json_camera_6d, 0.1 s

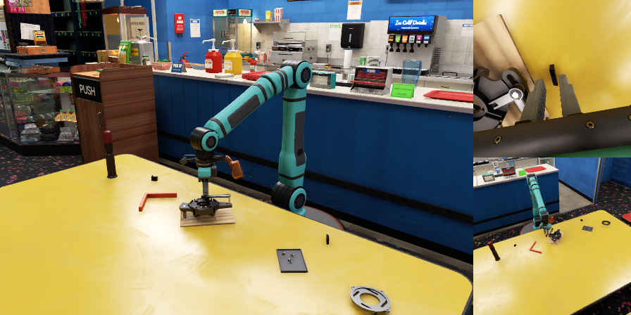R -121 144 1480, 0 95 32, -3 -32 95, 20. Base. Camera 1424, 0 -95 -33
{"arm": {"position": [-0.121, 0.144, 1.480], "rotation": [-1.000, 0.012, -0.023, -0.025, -0.322, 0.946], "gripper": 0.020}, "base": [0.000, 0.000, 0.000]}

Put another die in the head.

{"arm": {"position": [-0.122, 0.146, 1.482], "rotation": [-1.000, 0.012, -0.022, -0.025, -0.321, 0.947], "gripper": 0.020}, "base": [0.000, 0.000, 0.000]}
